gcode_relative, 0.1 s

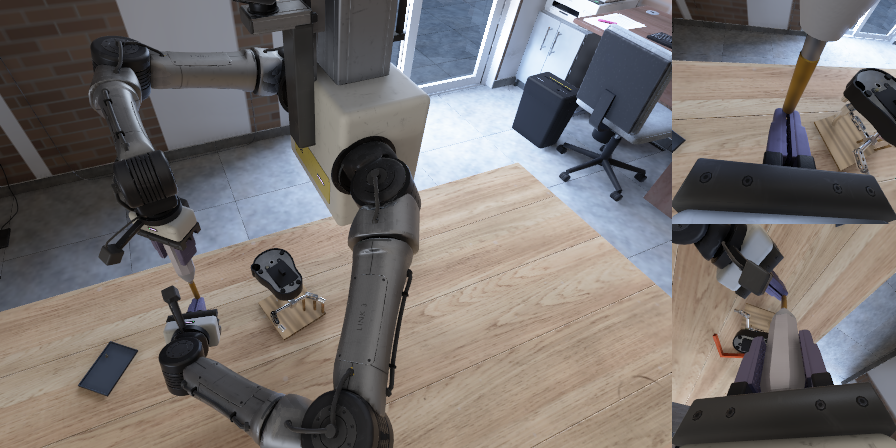R 401 123 1119, 0 -1 -100, 70 -72 0, 34. L 405 138 943, -23 -89 -40, -97 25 0, 2. Base. Camera 337 664 1701, -29 -61 -73, -91 41 2

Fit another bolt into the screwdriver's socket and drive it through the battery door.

T1 G91 G1 X0.0 Y0.0 Z0.0 A0.0 B0.0 C0.0 S0.1
T2 G91 G1 X-0.9 Y-0.2 Z0.7 A-0.2 B0.0 C2.1 S2.8
